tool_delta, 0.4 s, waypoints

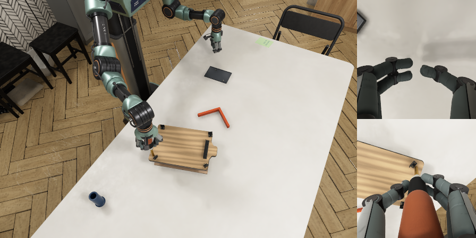R -167 887 466, -2 100 1, -99 -2 -15, 18, tips 0 -18 145, 12 16 146, -12 18 146. L 183 1043 1238, 0 100 1, -31 0 95, 11, tips 0 14 130, 12 -14 131, -12 -14 131. Base. Camera 1088, -4 83 56, 100 5 0

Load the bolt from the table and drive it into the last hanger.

R499500501499502431485t500531483i500476489m500472486 L500500500500500500499i500500500m500501500 B500500500
